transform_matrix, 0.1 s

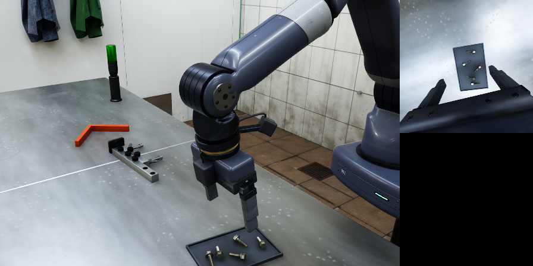R 557 98 852, -20 -4 -98, -19 98 0, 100. Base. Camera 810 572 1218, -35 -85 -39, -92 38 0
matrix: -0.960 -0.192 -0.203 0.557 -0.188 0.981 -0.040 0.098 0.207 0.000 -0.978 0.852; gripper: 0.100
base: 0.000 0.000 0.000

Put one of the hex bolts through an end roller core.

matrix: -0.960 -0.192 -0.204 0.557 -0.188 0.981 -0.038 0.097 0.208 0.002 -0.978 0.852
base: -0.005 0.014 0.000
